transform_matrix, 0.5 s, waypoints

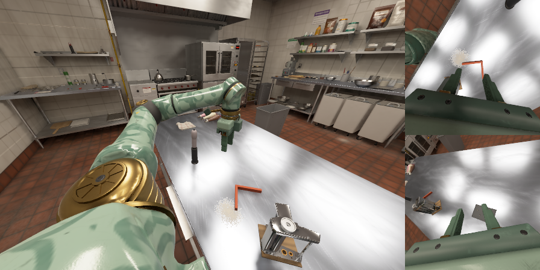R 569 -383 313, 49 56 -66, 57 -79 -25, 42. L 424 434 296, 0 -3 -100, 87 49 -1, 49. Base. Head 62 30. Camera 122 80 604, 41 77 -50, 88 -47 0
right matrix: 0.663 0.566 0.490 0.569 0.254 -0.786 0.564 -0.383 0.704 -0.250 -0.665 0.313; gripper: 0.042
left matrix: -0.489 0.872 0.005 0.424 0.872 0.489 -0.028 0.434 -0.026 -0.010 -1.000 0.296; gripper: 0.049
base: 0.000 0.000 0.000
head: 1.083 0.521

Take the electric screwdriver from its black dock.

right matrix: 0.663 0.566 0.490 0.569 0.254 -0.786 0.563 -0.382 0.704 -0.249 -0.665 0.313
left matrix: -0.488 0.873 0.007 0.410 0.873 0.488 -0.004 0.638 -0.007 0.004 -1.000 0.295; gripper: 0.053
